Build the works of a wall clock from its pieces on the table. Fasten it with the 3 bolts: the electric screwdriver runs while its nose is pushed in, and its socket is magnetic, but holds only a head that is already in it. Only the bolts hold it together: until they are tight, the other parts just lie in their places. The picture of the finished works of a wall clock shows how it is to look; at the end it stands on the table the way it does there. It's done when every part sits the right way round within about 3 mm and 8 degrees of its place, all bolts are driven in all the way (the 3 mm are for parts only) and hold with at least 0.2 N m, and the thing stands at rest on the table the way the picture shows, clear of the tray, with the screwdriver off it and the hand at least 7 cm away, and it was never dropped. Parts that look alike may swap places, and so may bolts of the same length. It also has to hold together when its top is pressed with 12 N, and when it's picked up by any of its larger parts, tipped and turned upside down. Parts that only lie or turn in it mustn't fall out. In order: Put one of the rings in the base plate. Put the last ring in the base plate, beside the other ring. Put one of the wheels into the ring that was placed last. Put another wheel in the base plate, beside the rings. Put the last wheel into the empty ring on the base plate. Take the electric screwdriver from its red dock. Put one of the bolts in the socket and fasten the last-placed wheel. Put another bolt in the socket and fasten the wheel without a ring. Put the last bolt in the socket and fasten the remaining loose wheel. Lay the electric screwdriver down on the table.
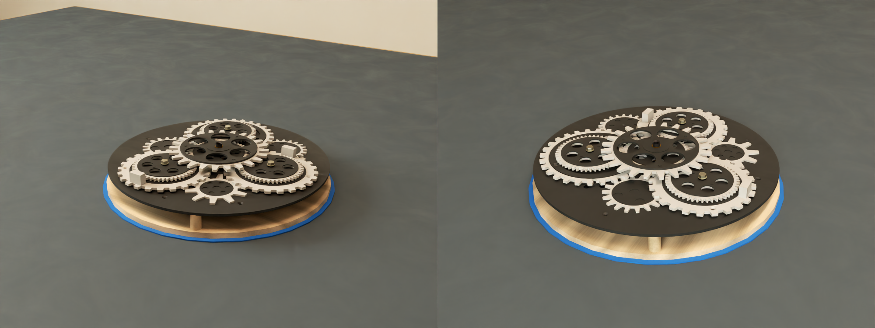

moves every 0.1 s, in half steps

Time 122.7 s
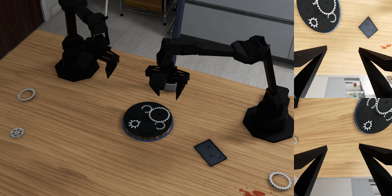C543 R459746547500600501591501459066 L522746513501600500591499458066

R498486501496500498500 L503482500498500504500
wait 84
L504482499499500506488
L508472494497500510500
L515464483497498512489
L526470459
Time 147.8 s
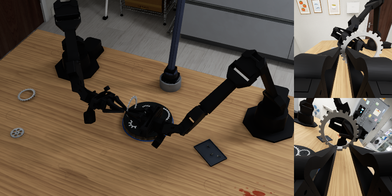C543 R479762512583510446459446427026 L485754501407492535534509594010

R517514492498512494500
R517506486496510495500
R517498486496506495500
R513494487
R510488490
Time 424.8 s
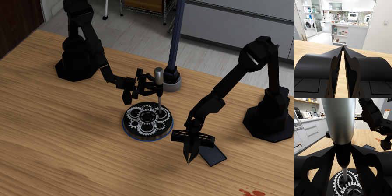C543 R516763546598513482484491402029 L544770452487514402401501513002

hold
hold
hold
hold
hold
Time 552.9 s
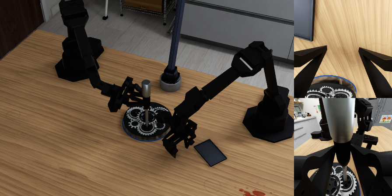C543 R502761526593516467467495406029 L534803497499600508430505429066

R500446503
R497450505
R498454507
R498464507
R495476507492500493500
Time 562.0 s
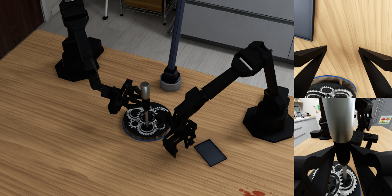C543 R501764526593515466466493406029 L534803497499600508430505429066

hold
hold
R499540506
hold
hold
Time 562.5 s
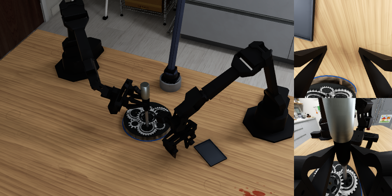C543 R501765526593515466466495406029 L534803497499600508430505429066

R502540509
R501540507
R493542501
hold
hold
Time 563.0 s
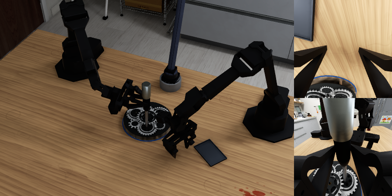C543 R501765526593515466467494406029 L534803497499600508430505429066

hold
hold
hold
hold
hold
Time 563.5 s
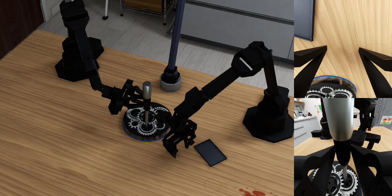C543 R502765527593515467467493406029 L534803497499600508430505429066

hold
hold
hold
hold
hold
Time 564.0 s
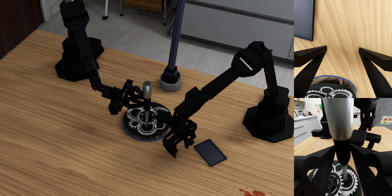C543 R502765527593515467468493406030 L534803497499600508430505429066

hold
hold
hold
hold
hold
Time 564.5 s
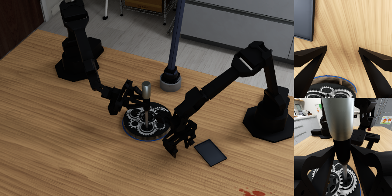C543 R501766527593516467468491406029 L534803497499600508430505429066

hold
hold
hold
hold
hold
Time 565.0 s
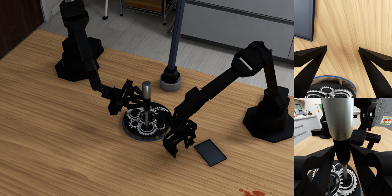C543 R502766527593516468469491405029 L534803497499600508430505429066

hold
hold
hold
hold
hold
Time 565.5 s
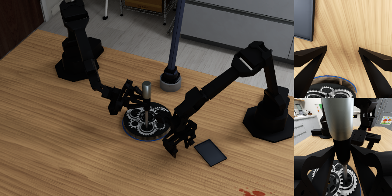C543 R502766527593516468469491406029 L534803497499600508430505429066

hold
hold
hold
hold
hold
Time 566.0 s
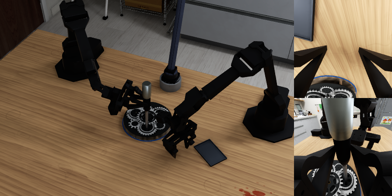C543 R502766527593516467469491406029 L534803497499600508430505429066

hold
hold
hold
hold
hold
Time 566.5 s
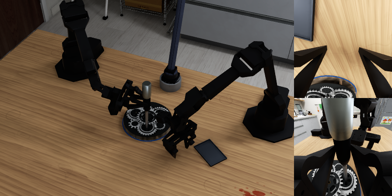C543 R502766527593516467469491406029 L534803497499600508430505429066

hold
hold
hold
hold
hold
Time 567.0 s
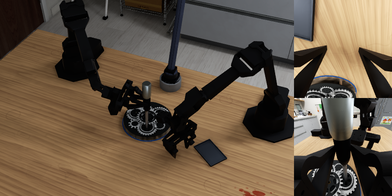C543 R501766527593516467468491406029 L534803497499600508430505429066

hold
hold
hold
hold
hold
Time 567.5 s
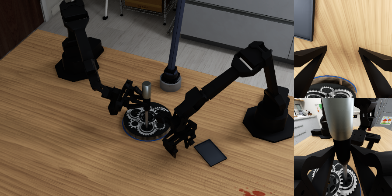C543 R501766527593516467468491406029 L534803497499600508430505429066

hold
hold
hold
hold
hold
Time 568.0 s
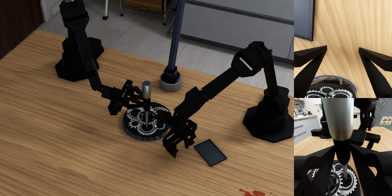C543 R502766527593516467469491406029 L534803497499600509430505429066

hold
hold
hold
hold
hold
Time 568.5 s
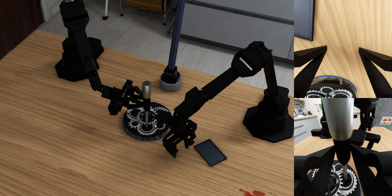C543 R502766527593516467469491406029 L534803497499600509430505429066

hold
hold
hold
hold
hold
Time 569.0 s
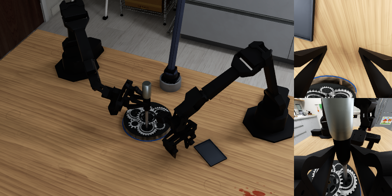C543 R502766527593516467469491406029 L534803497499600509430505429066

hold
hold
hold
hold
hold
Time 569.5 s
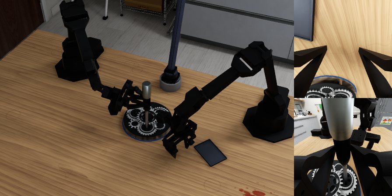C543 R502766527593516467468491406029 L534803497499600509430505429066

hold
hold
hold
hold
hold
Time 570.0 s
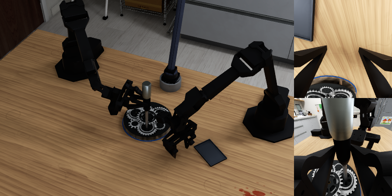C543 R501766527593516467468491406029 L534803497499600509430505429066

hold
hold
hold
hold
hold
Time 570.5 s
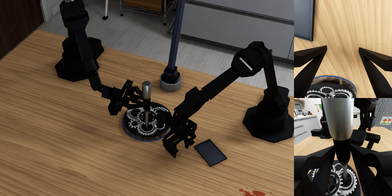C543 R502766527593516467468490406029 L534803497499600509430505429066

hold
hold
hold
hold
hold
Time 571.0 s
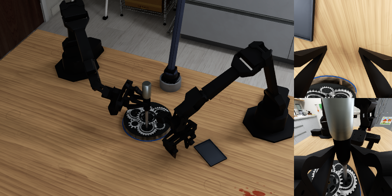C543 R502766527593516467468490406029 L534803497499600509430505429066

hold
hold
hold
hold
hold
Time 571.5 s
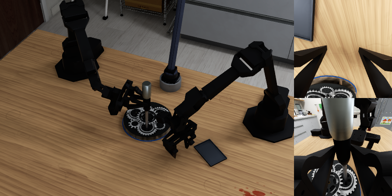C543 R502766527593516467468490406029 L534803497499600509430505429066

hold
hold
hold
hold
hold
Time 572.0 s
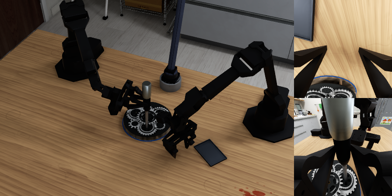C543 R502766527593516467468490406029 L534803497499600509430505429066

hold
hold
hold
hold
hold
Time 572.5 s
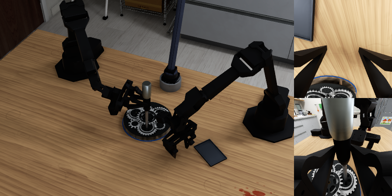C543 R502766527593516467468490406029 L534803497499600509430505429066

hold
hold
hold
hold
hold
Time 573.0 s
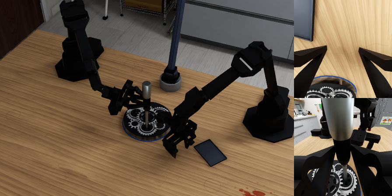C543 R502766527593516467468490406029 L534803497499600509430505429066

hold
hold
hold
hold
hold
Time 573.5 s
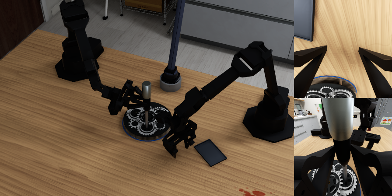C543 R502766527593516467468490406029 L534803497499600509430505429066

hold
hold
hold
hold
hold
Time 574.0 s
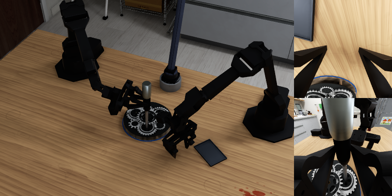C543 R502766527593516467468490406029 L534803497499600509430505429066

hold
hold
hold
hold
hold
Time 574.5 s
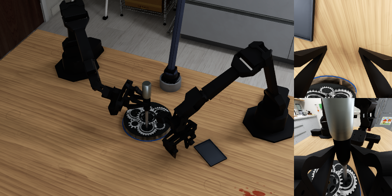C543 R502766527593516467468490406029 L534803497499600509430505429066

hold
hold
hold
hold
hold
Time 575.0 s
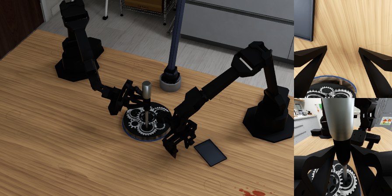C543 R502766527593516467468490406029 L534803497499600509430505429066

hold
hold
hold
hold
hold
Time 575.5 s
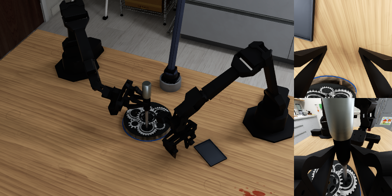C543 R502766527593516467468490406029 L534803497499600509430505429066

hold
hold
hold
hold
hold
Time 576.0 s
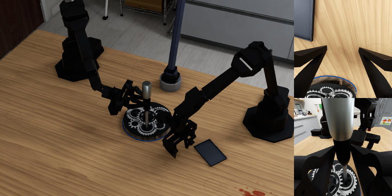C543 R502766527593516467468490406029 L534803497499600509430505429066

hold
hold
hold
hold
hold
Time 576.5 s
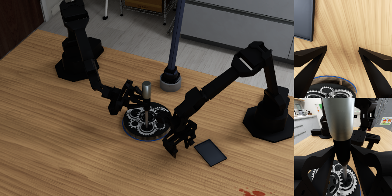C543 R502766527593516467469490406029 L534803497499600509430505429066

hold
hold
hold
R492534499
R493506501507502499500
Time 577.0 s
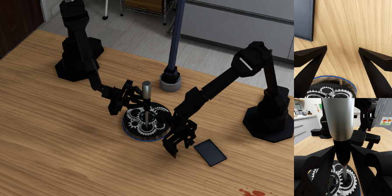C543 R502766527593516467469490406029 L534803497499600509430505429066

R494470502499500496500
R494450502495500494500
R494436502492500493500
R496434501492502493500
R497430500494502492500
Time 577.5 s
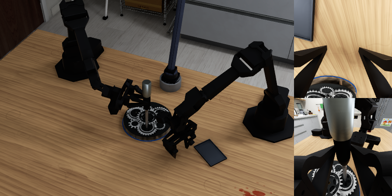C543 R502764527593515468470488405029 L534803497499600509430505429066

R496428498
R496426498493502491500
R498426497
hold
hold
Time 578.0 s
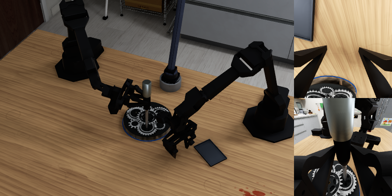C543 R502764527593516468470488405029 L534803497499600509430505429066

hold
hold
hold
hold
hold
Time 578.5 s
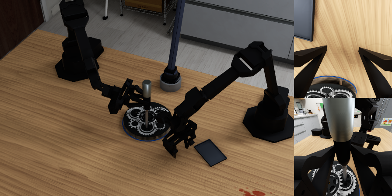C543 R502764527593516468470488405029 L534803497499600509430505429066

hold
hold
hold
hold
hold
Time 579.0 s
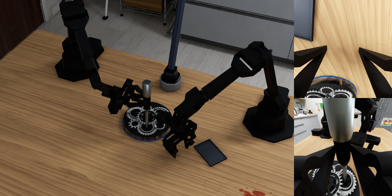C543 R502764527593516468470488405029 L534803497499600509430505429066

hold
hold
R496428498
hold
hold
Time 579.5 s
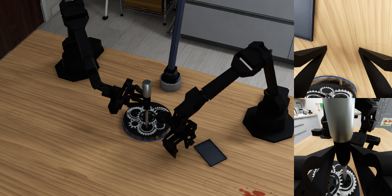C543 R502764527593516468470488405028 L534803497499600509430505429066

hold
hold
hold
hold
hold
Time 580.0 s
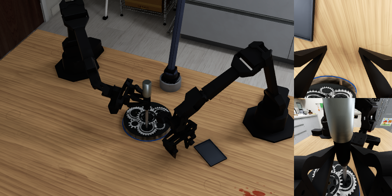C543 R502764527593516468470488405029 L534803497499600509430505429066

hold
hold
hold
hold
hold
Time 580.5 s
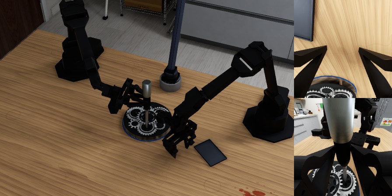C543 R502763527593516468470488405029 L534803497499600509430505429066

hold
hold
hold
hold
hold
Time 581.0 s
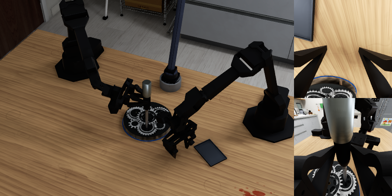C543 R502763527593516468470488405029 L534803497499600509430505429066

hold
hold
hold
hold
hold
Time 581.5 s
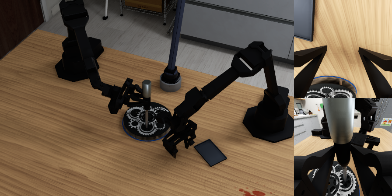C543 R502763527593516468470488405029 L534803497499600509430505429066

hold
hold
hold
hold
hold
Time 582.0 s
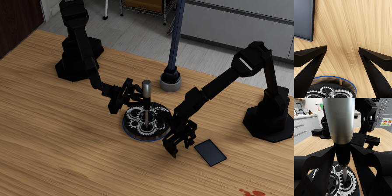C543 R502763527593516468470488405029 L534803497499600509430505429066

hold
hold
hold
hold
hold
